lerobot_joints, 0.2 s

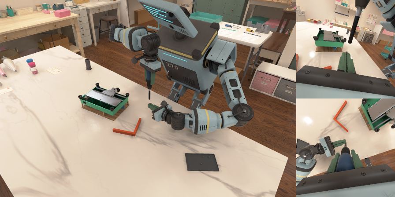R joints 143 7 -86 88 -69 97 -87, 453 35 280, 1 0 -100, -17 -99 0, 34. L joints 85 47 -72 103 -33 45 -88, 456 44 116, -14 -98 -14, -99 14 0, 2. Torso joints 347. Base. Camera 1127 597 827, -61 -52 -60, -65 76 1
{"right_j1.pos": 142.7, "right_j2.pos": 7.1, "right_j3.pos": -86.5, "right_j4.pos": 88.0, "right_j5.pos": -69.4, "right_j6.pos": 96.7, "right_j7.pos": -87.4, "right_grip.pos": 31, "left_j1.pos": 84.9, "left_j2.pos": 47.1, "left_j3.pos": -72.1, "left_j4.pos": 103.1, "left_j5.pos": -32.9, "left_j6.pos": 44.9, "left_j7.pos": -87.8, "left_grip.pos": 1, "t1.pos": 347.3, "forward.pos": 0.0, "left.pos": 0.0, "turn_left.pos": 0.0}

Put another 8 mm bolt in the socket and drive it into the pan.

{"right_j1.pos": 142.8, "right_j2.pos": 7.1, "right_j3.pos": -86.4, "right_j4.pos": 88.1, "right_j5.pos": -69.3, "right_j6.pos": 96.8, "right_j7.pos": -87.4, "right_grip.pos": 0, "left_j1.pos": 84.9, "left_j2.pos": 47.1, "left_j3.pos": -72.1, "left_j4.pos": 103.1, "left_j5.pos": -32.9, "left_j6.pos": 44.9, "left_j7.pos": -87.8, "left_grip.pos": 0, "t1.pos": 347.3, "forward.pos": 0.0, "left.pos": 0.0, "turn_left.pos": 0.0}
